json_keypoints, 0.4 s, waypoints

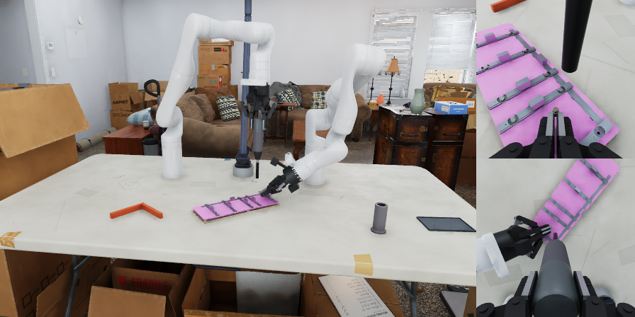R 324 94 314, -1 -1 -100, -26 -97 1, 37. L 332 127 48, -1 -80 -59, -100 0 1, 2. Camera 1583 190 542, -95 -13 -28, -13 99 0
{"right": {"points": [325.4, 94.9, 434.0, 331.8, 121.7, 313.7, 317.0, 66.6, 314.2]}, "left": {"points": [332.8, 223.5, 119.0, 321.4, 127.0, 47.8, 343.0, 127.0, 47.6]}}

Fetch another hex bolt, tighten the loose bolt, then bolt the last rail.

{"right": {"points": [326.2, 106.4, 431.0, 328.2, 116.0, 311.0, 323.2, 96.6, 311.0]}, "left": {"points": [334.7, 237.0, 129.2, 322.5, 128.2, 79.1, 342.4, 128.4, 77.7]}}
